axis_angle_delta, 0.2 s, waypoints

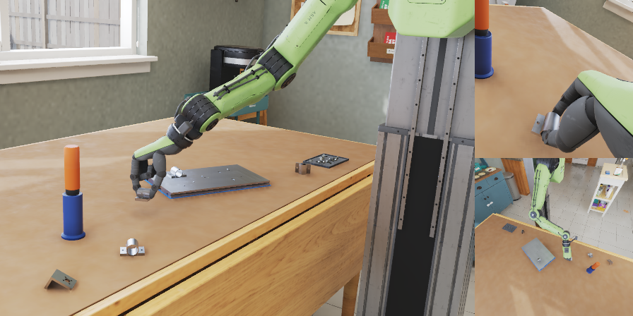R 411 -501 54, 21 4 -98, 29 -96 2, 5, tips 16 32 124, 16 60 126, 7 45 63, -10 43 56. Base. Camera 1346 330 466, -82 -52 -25, -54 84 5

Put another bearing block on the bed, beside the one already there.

position: -1.3 -0.3 -0.4; rotation: 0.21 0.14 -0.97 2.1; gripper: 0.0; thumb: 0.0 1.2 -0.3; index: 0.2 -1.5 -0.5; middle: 0.0 0.0 0.0; ring: 0.0 0.0 0.0
base: 0.0 0.0 0.0
